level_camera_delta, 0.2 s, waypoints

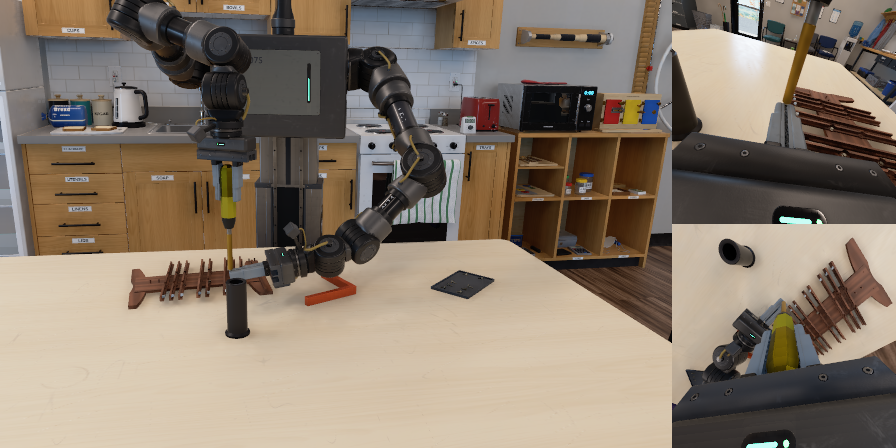R -216 259 1135, 0 100 0, -96 0 29, 29. L -207 434 1135, -96 14 -24, -24 0 97, 2. Base. Camera 503, 1 27 96, 100 -2 0

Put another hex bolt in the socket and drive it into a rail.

R500501499500512500471 L500498500500500501498 B500500500
